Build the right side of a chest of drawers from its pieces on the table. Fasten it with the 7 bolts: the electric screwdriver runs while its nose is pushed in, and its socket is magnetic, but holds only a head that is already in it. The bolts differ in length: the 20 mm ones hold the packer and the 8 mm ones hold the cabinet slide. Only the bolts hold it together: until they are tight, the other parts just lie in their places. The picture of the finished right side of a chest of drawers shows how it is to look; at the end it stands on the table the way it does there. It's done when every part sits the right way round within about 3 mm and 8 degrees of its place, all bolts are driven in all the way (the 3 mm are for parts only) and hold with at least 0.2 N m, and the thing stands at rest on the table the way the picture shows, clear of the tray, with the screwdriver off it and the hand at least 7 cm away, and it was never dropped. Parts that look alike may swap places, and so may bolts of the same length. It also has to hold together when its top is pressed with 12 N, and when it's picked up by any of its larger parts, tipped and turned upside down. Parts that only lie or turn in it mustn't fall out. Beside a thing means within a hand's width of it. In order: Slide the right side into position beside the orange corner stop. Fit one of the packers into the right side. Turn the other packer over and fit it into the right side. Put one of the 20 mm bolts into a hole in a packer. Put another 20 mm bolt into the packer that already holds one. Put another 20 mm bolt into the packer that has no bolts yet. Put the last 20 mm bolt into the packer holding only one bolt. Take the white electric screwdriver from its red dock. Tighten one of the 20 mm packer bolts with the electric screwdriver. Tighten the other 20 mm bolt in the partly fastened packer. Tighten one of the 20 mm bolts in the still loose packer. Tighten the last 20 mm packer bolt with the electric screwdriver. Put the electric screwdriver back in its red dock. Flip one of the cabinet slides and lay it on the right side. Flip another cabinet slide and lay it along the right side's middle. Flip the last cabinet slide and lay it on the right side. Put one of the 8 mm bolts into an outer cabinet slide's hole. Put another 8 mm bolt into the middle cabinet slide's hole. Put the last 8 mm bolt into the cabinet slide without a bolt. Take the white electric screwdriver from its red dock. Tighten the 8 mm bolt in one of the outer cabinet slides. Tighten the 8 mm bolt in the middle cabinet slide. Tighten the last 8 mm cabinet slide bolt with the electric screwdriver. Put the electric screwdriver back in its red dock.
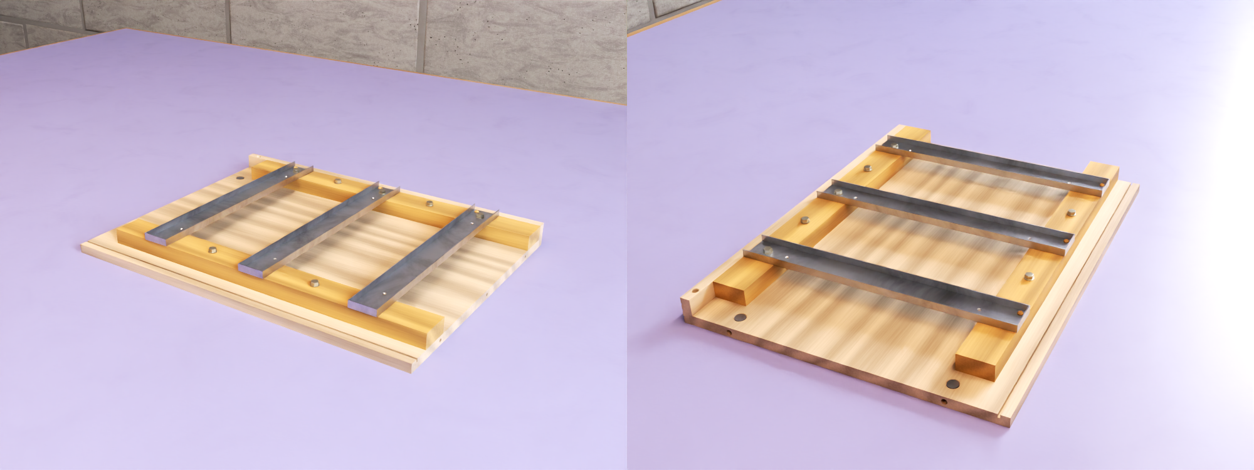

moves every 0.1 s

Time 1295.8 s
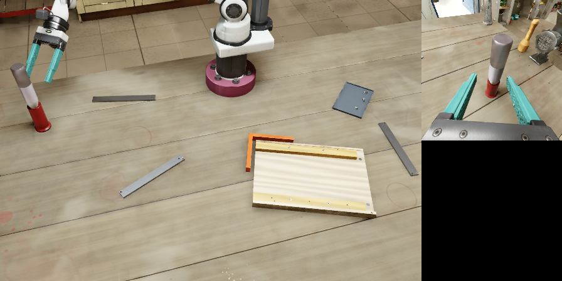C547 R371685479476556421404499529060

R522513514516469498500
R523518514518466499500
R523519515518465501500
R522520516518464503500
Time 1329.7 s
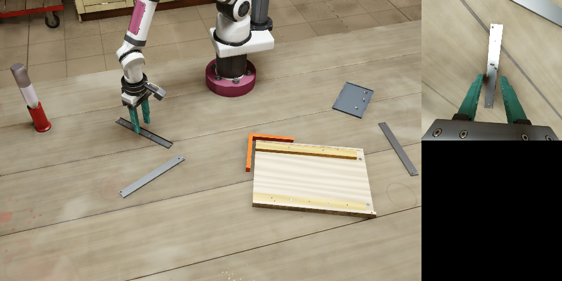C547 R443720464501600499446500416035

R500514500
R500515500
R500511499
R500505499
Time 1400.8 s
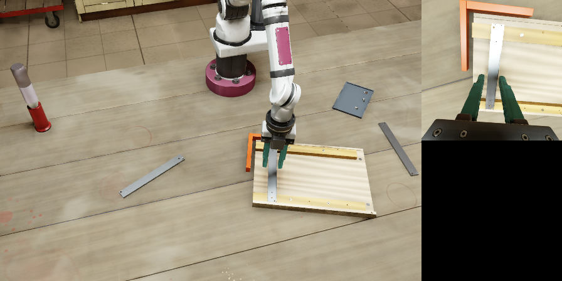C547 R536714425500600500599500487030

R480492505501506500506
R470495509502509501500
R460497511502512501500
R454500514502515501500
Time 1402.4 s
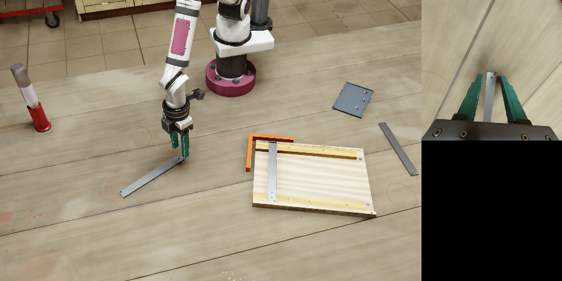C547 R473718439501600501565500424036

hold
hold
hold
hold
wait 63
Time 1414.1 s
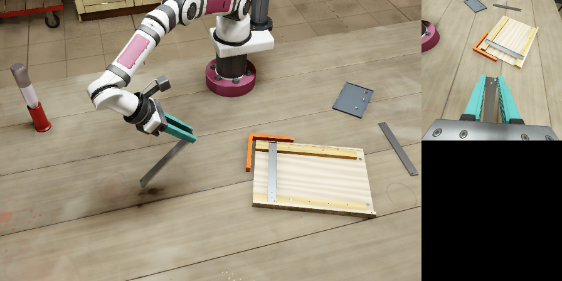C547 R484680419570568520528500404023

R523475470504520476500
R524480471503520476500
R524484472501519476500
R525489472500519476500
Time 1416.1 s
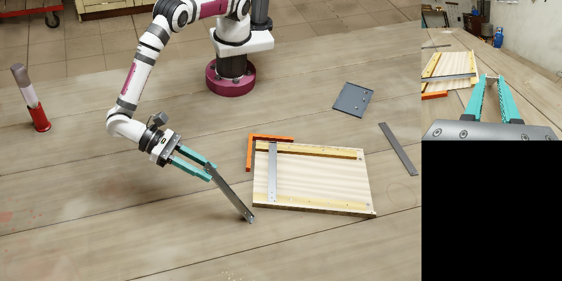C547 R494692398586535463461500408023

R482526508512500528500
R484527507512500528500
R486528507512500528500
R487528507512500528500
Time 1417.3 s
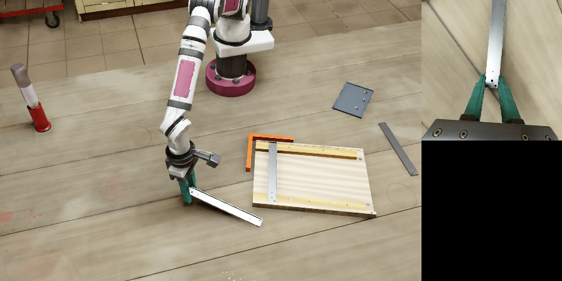C547 R481724404508600497460500408023

R499508500503500508500
R499504500502500504500
R499502500501500502515
R500502500500500501513
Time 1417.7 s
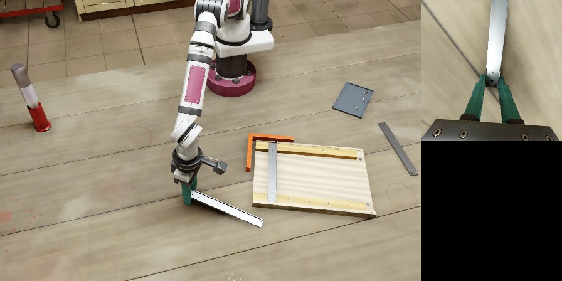C547 R481725404501600500460500408023

hold
hold
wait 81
R501499501
R501496501
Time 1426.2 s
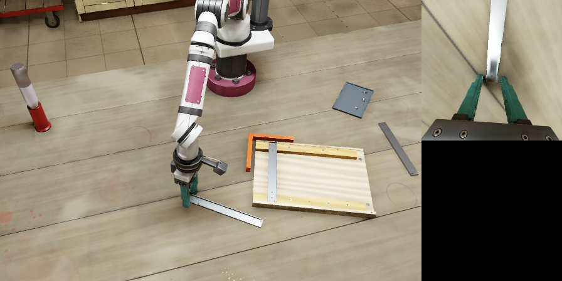C547 R481725404500600499460500408036

R501489500
R501483500
R503479499
R506478498
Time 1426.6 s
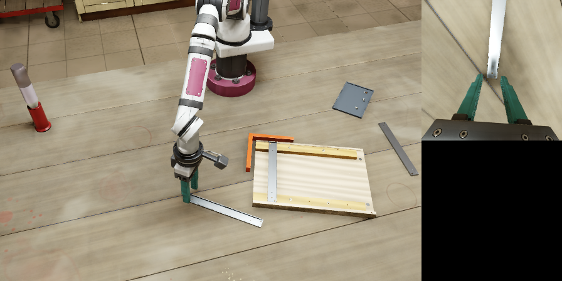C547 R481719404500600499461499408036

R514482493
R523489489500499499500
R532497486
R537503485500499500500
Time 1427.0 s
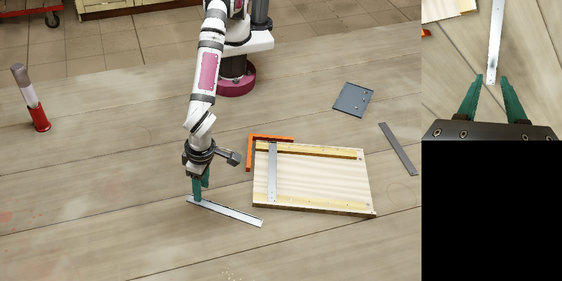C547 R490714400501600499461500408036

R535507486
R528508490
R517509494
R508507496
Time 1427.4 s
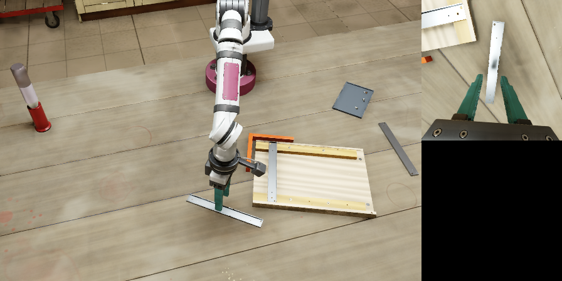C547 R502717396500600500462500408036

R503505498
hold
hold
hold
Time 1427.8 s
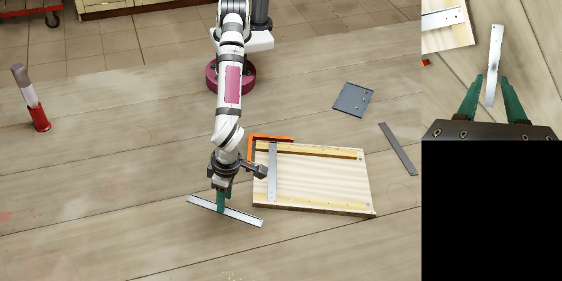C547 R502718395500600499462499408036

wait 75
R500501500
R500504500
R500509499
R500514499
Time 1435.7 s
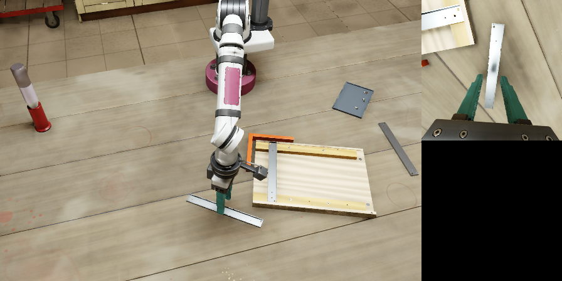C547 R502720395500600499462499408036

R500516499500501500500
R500512499
R500507500
R500503500
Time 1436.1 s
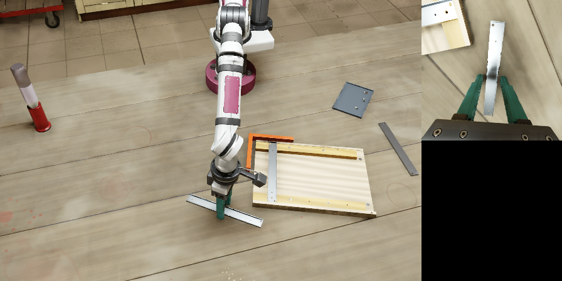C547 R503725395500600499461500408036

hold
hold
R500500500500500500494
hold
hold
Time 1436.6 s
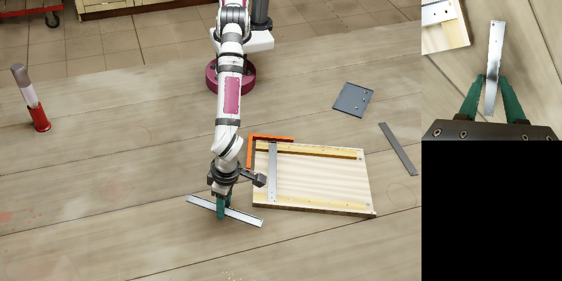C547 R503725395500600499461500408030

R500500500500500500494
hold
R500500500500500500494
hold
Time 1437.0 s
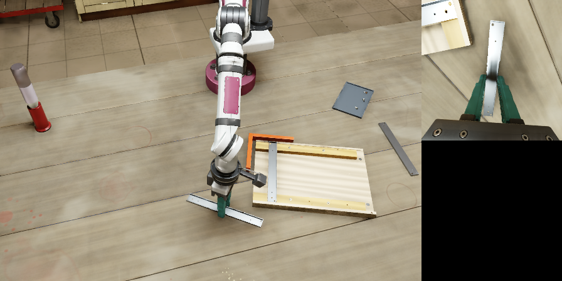C547 R503725395500600499461500408023

hold
hold
R500500500500500500494
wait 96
R500498500
R500496500
R500491500
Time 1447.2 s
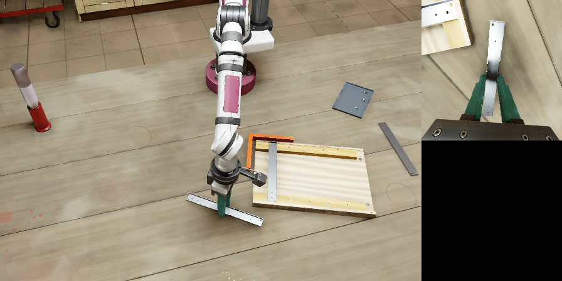C547 R503724395500600499461499408023

R500485500
R501481500
R502479500500498500500
R506481502501495500500
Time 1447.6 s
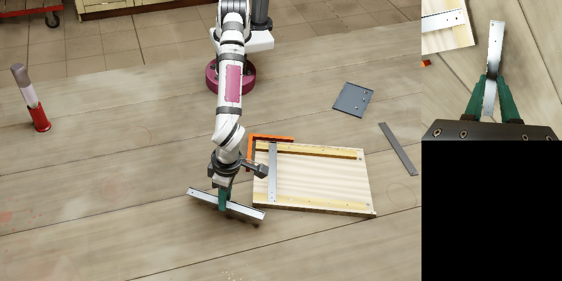C547 R503716395500600499463499407023

R512484504501490500500
R520489507500484500500
R527494510500478500500
R532497513501473500500
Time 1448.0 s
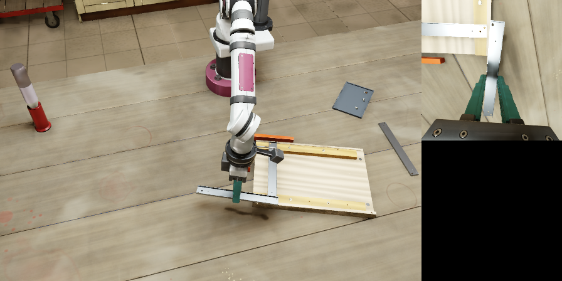C547 R512713398500600499487499401023

R534497515501470499500
R535497516500469499500
R536499517500468500500
R536500517501468500500
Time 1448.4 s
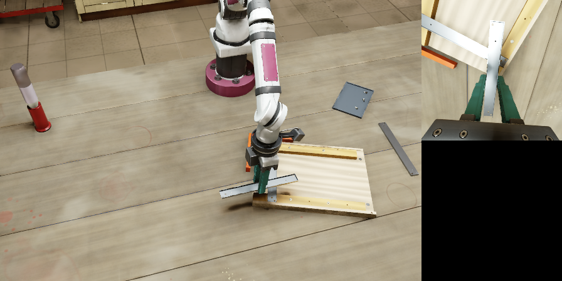C547 R527712405500600499532499405023

R536500516501468500500
R535501515501468499500
R534501515501468499500
R533502516501469499500
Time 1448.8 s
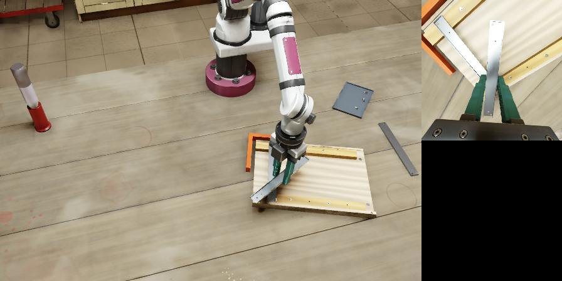C547 R540712411500600500567500426023

R532503516500468500500
R532504515500468500500
R531505514500469500500
R528506513501472499500
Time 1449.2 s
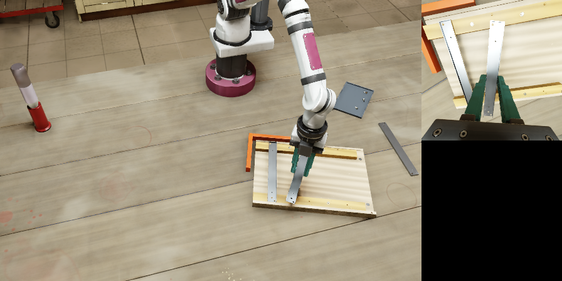C547 R555714418499600500595500468023

R523507511501477499500
R516507508500484499500
R509506505500491500500
R504504503500496500500
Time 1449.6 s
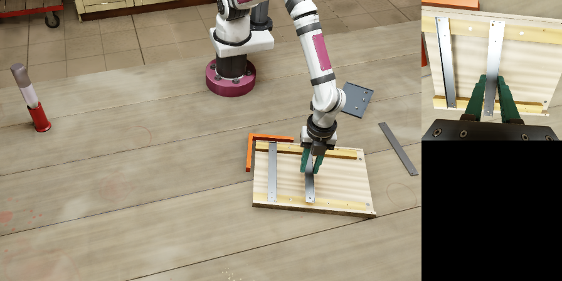C547 R560717421500600500599500488023

hold
hold
hold
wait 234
R500502500
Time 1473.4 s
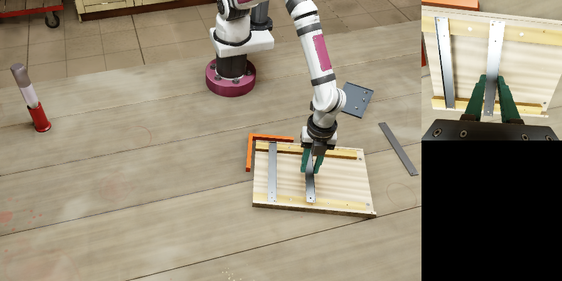C547 R561717421500600500599500488023

R500506500
R500509501
hold
R500502500
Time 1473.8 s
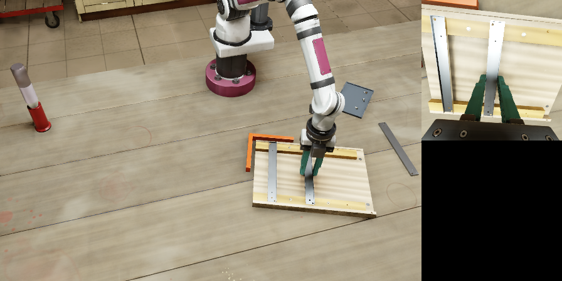C547 R561720422500600500599500488023

hold
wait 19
R500502500
R500503500
R500503500
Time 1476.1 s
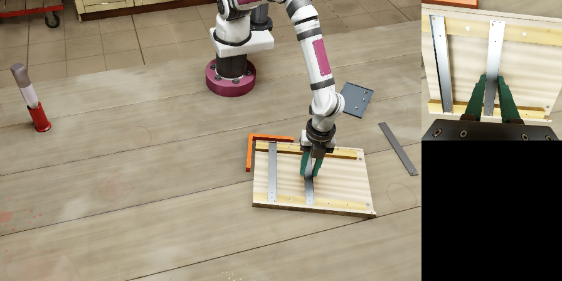C547 R561720422500600500599500488023

hold
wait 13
R500501500500500500515
R500501500500500500507
hold
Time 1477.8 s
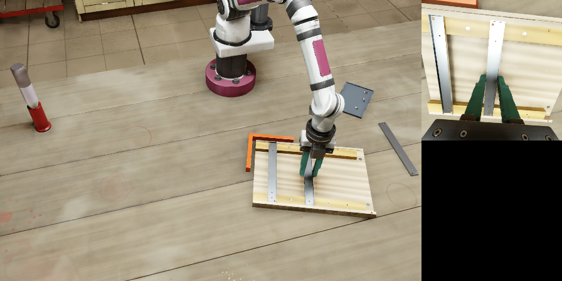C547 R561720422500600500599500488023

hold
hold
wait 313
R500498500
R501496500
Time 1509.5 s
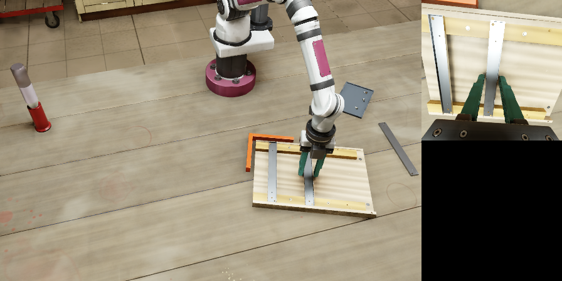C547 R561720422500600500599500488030

R501492500
R500489500
R502487502
R505486504500499501500
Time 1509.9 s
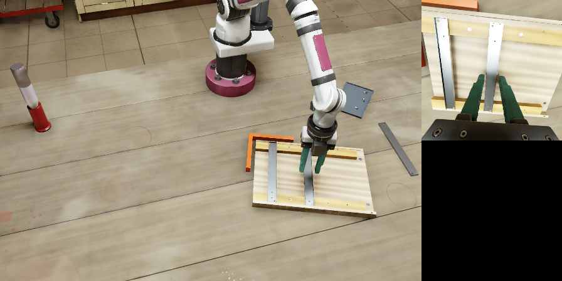C547 R561716422500600500599500488030

R512489510499498501500
R521492515499497502506
R531496522498496503500
R538498526498495503500
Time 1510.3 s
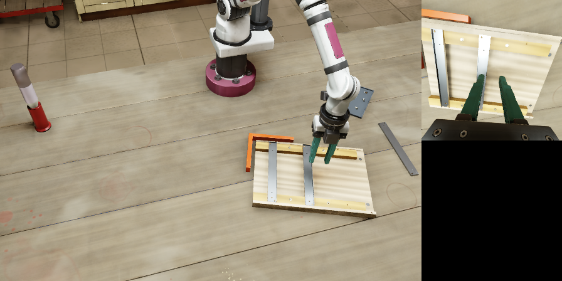C547 R569713428497600498600503492030

R543499530497494503500
R545500532496494502500
R546501533495494501500
R546502533495494500500
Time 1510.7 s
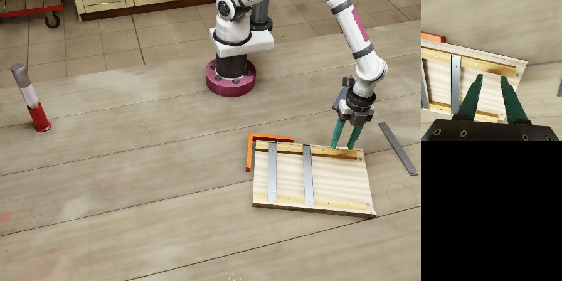C547 R587713441493599491600507500036

R546502533495494499500
R546502533495494498500
R546503534495494497500
R547504536495494497500
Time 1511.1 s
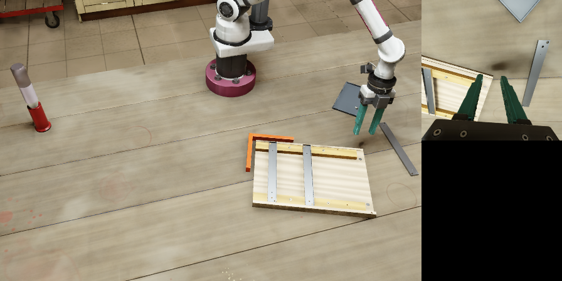C547 R606713455496598483600506508036

R545505536496494496500
R542506534496495495500
R534507528497496495500
R526509522498496496500
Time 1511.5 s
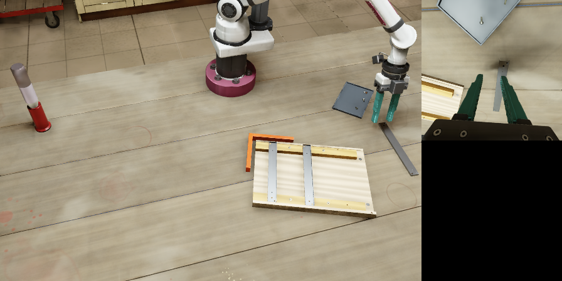C547 R623716468502597476599502515036

R516508514
R507507507
R503503502500500499500
R501501500
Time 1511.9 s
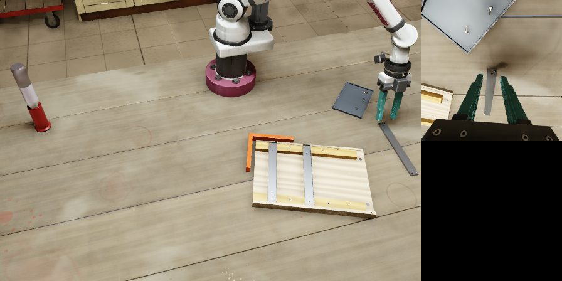C547 R627718472504597475599500517036

hold
hold
hold
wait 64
R500502500
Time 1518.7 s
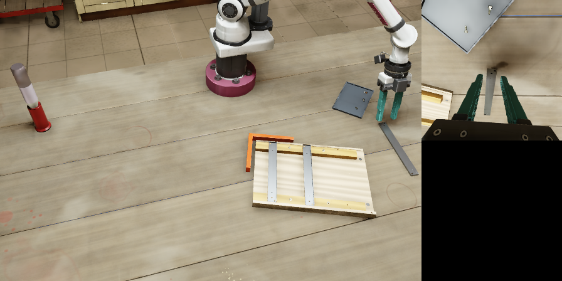C547 R627718472505597475599500517036

R500504500
R499508500
R499511500
R499512499
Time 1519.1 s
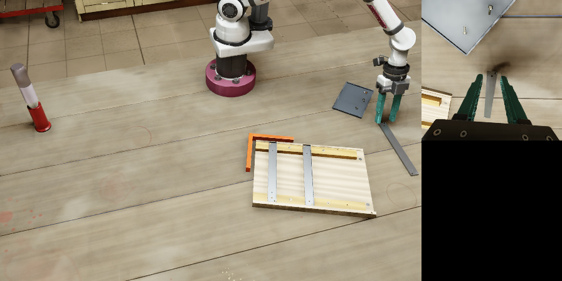C547 R627721472504597475599500517036

R500510499
R501508500
R501506500
hold
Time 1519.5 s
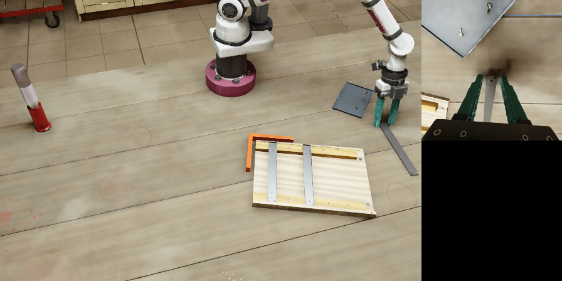C547 R627725472504597475599500517036

hold
R500501500500500500496
hold
hold
R500501500500500500496
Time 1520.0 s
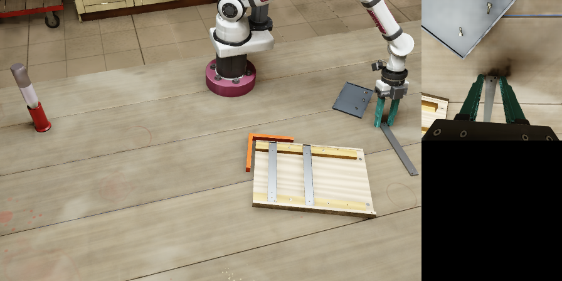C547 R627725472504597475599500517032

hold
R500501500500500500496
hold
R500501500500500500496
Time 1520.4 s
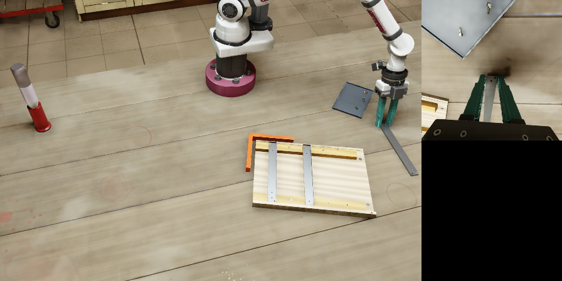C547 R627725472504597475599500517025

hold
R499501500500500500496
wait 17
R500499500
R500497500
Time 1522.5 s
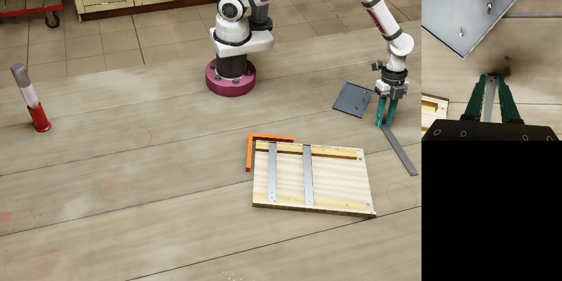C547 R627725472504597476599500517023

R501490500502500500500
R501482500506501501500
R501471500511502502500
R501461501516503503500
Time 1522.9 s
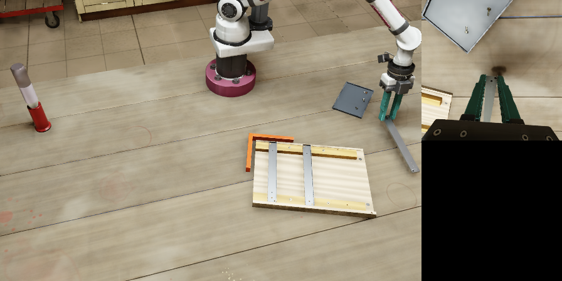C547 R627716472502599486599500515023

R503455502521505503500
R505452505525507502500
R507452507526509501500
R507453508527511501500
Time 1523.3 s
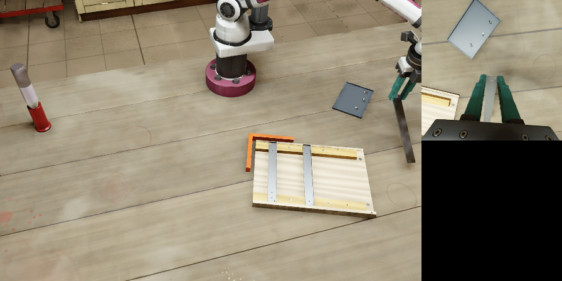C547 R629696474500598520600499504023

R507457509527513500500
R508461510527514499500
R509466511526515497500
R510470512526515496500
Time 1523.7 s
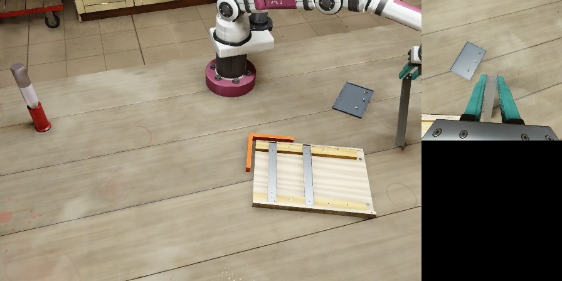C547 R633680478510584553599499483023

R509474512526516494500
R508479512526516493500
R508483513525516492500
R509487513524516491500
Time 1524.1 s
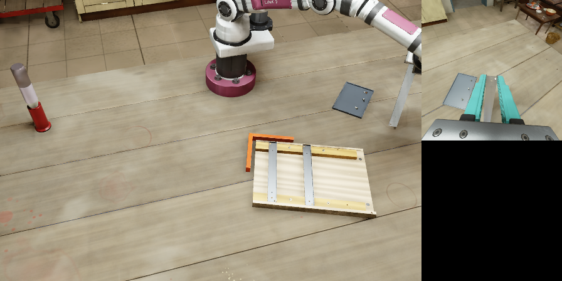C547 R636672484531559575593499462023

R508492513524515490500
R507497511524514488500
R506503510524513487500
R506509508523511486500
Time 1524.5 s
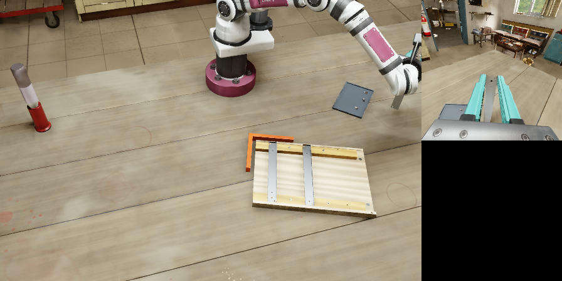C547 R639671488554524581583500445023

R503515505520509487500
R500519502517507488500
R496521496509504494500
R491522490500502501500
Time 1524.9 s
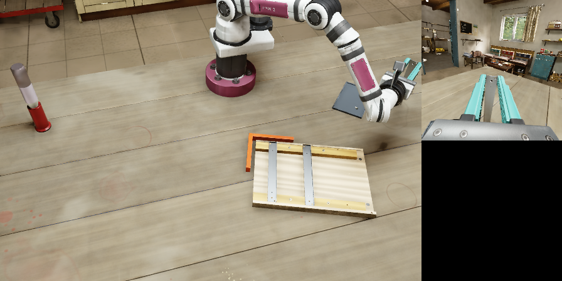C547 R639678488562500578578500438023

R486524485489501509500
R483525481481500515500
R483525479478499518500
R483526478476500519500
